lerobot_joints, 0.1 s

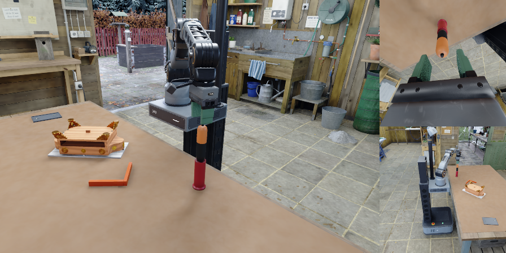R joints -56 43 63 0 75 76, 384 472 270, 0 -1 -100, -35 -94 1, 56. Torso joints 500. Base. Camera 949 977 549, -66 -65 -39, -71 70 3
{"j1.pos": -55.6, "j2.pos": 42.5, "j3.pos": 62.5, "j4.pos": 0.2, "j5.pos": 75.1, "j6.pos": 75.9, "grip.pos": 60, "t1.pos": 499.9, "forward.pos": 0.0, "left.pos": 0.0, "turn_left.pos": 0.0}

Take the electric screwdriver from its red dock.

{"j1.pos": -55.6, "j2.pos": 42.9, "j3.pos": 62.8, "j4.pos": 0.3, "j5.pos": 74.3, "j6.pos": 75.8, "grip.pos": 60, "t1.pos": 499.9, "forward.pos": 0.1, "left.pos": 0.0, "turn_left.pos": 0.0}
